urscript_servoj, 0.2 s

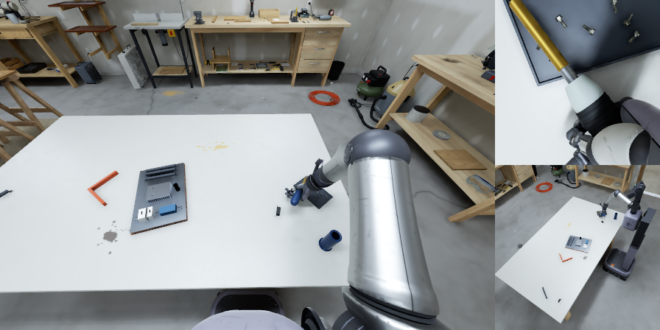R joints 114 12 -10 86 -128 43 -115, 523 -177 805, 39 80 -45, -38 -31 -87, 0, tips 14 55 98, 18 60 104, 4 32 101, -10 43 100. Torso joints 763. Base. Head 0 50. Camera 129 -2 1432, 65 0 -76, 0 -100 0
servoj([1.9816, 0.2041, -0.1778, 1.4967, -2.2325, 0.7469, -2.0056])
rq_move(255)
set_thumb([0.014, 0.055, 0.098])
set_index([0.018, 0.060, 0.104])
set_middle([0.004, 0.032, 0.101])
set_ring([-0.010, 0.043, 0.100])
set_torso([0.763])
set_base([0.000, 0.000, 0.0000])
set_head([-0.0011, 0.8655])

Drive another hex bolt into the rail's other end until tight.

servoj([1.9593, 0.0487, -0.2711, 1.4424, -2.3182, 0.8083, -1.8519])
set_thumb([0.017, 0.070, 0.089])
set_index([0.018, 0.053, 0.103])
set_middle([0.005, 0.027, 0.098])
